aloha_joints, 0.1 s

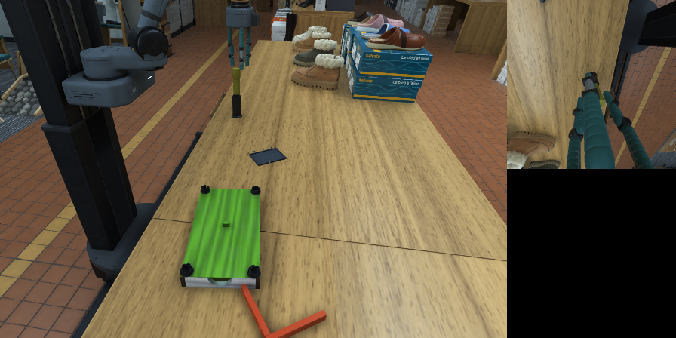R joints -9 -31 17 101 -21 72 63, 477 242 254, 1 0 -100, -68 -74 0, 52. Torso joints 750. Base. Camera 695 -981 610, -11 82 -57, 99 14 2
[-0.154, -0.549, 0.305, 1.770, -0.360, 1.255, 1.099, 0.41, 0.750, 0.000, 0.000, 0.000]

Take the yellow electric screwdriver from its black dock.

[-0.204, -0.594, 0.338, 1.729, -0.358, 1.267, 0.951, 0.41, 0.750, 0.000, 0.000, 0.000]
